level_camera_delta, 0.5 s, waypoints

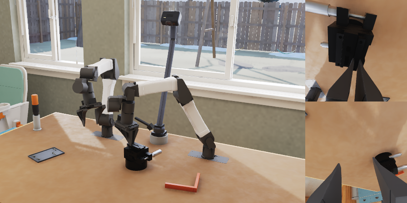R -298 567 1533, 21 92 -34, 84 1 54, 66. L -84 610 1395, -9 99 8, -66 0 -75, 10. Camera 728, 1 28 96, 100 -2 0

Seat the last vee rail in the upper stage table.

R500501500500500500500 L501502502500500499490
